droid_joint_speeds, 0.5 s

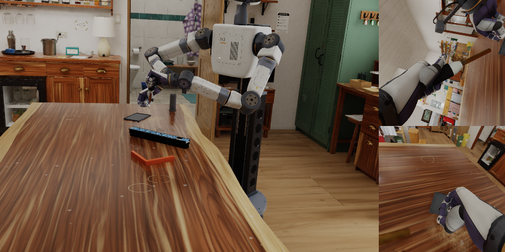R joints 42 61 -75 125 19 -94 152, 461 -303 70, 39 18 -90, 23 -97 -10, 0, tips 18 41 105, 19 53 107, 7 44 66, -10 42 59, -21 41 54. L joints 37 8 -47 91 60 -29 -65, 591 -164 219, 68 -50 -54, 17 82 -55, 0, tips 66 -96 78, 21 -32 80, 6 -27 64, -11 -25 55, -27 -28 48. Torso joints 704. Base. Camera 1831 1252 574, -72 -64 -28, -67 74 5

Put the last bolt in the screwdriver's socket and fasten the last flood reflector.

[-0.32, 0.38, -0.12, 0.02, -1.14, 1.29, 0.35, 1.00, 0.000, 0.000, 0.000, 0.000, 0.000, 0.000, 0.000, 0.000, 0.000, 0.000, 0.000, 0.000, 0.000, 0.000, 0.000, -0.05, -0.03, -0.03, -0.02, -0.05, 0.04, -0.01, 1.00, 0.000, 0.000, 0.000, 0.000, 0.000, 0.000, 0.000, 0.000, 0.000, 0.000, 0.000, 0.000, 0.000, 0.000, 0.000, 0.001, 0.000, 0.000, 0.000]
